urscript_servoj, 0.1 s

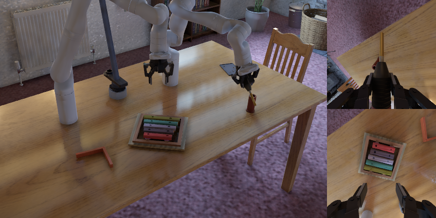R joints 56 23 19 84 -8 75 -67, 396 -9 280, 0 1 -100, -50 -87 -1, 63. L joints 32 45 47 66 -7 82 34, 604 357 244, -7 41 -91, -45 -83 -33, 35. Camera 1621 -916 1126, -66 51 -55, 60 80 2
servoj([0.9781, 0.3992, 0.3295, 1.4608, -0.1347, 1.3020, -1.1621]) # right
rq_move(68) # right
servoj([0.5542, 0.7934, 0.8275, 1.1532, -0.1266, 1.4227, 0.5848]) # left
rq_move(152) # left

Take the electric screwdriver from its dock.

servoj([0.9600, 0.4664, 0.3898, 1.3127, -0.1773, 1.3935, -1.3727]) # right
servoj([0.5201, 0.7765, 0.8173, 1.1300, -0.2759, 1.4438, 0.3992]) # left
rq_move(255) # left
